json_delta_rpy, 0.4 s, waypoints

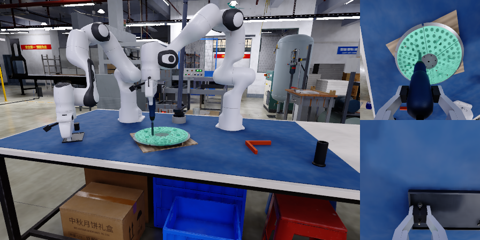R 543 -461 15, 0 0 -100, -83 -56 0, 2. L 436 -42 215, 0 1 -100, -97 -25 -1, 36. Camera 1406 326 380, -95 -21 -24, -22 97 1

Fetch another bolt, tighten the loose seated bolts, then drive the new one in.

{"right": {"position": {"x": 0.7, "y": 0.2, "z": 15.9}, "grip": 0.00}, "left": {"position": {"x": 0.1, "y": -0.1, "z": -3.0}, "rotation": {"roll": 0.0, "pitch": 0.1, "yaw": 0.1}, "grip": 0.33}}
